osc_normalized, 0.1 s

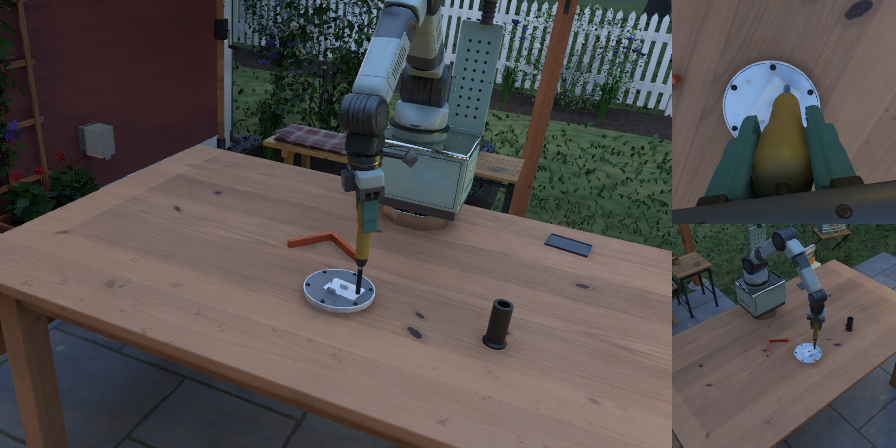R 504 6 194, -8 11 -99, 82 57 0, 35. Camera 1514 310 696, -84 -31 -44, -38 92 8

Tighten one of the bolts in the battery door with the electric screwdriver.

[0.000, 0.000, 0.000, 0.000, 0.000, 0.000, 0.47]
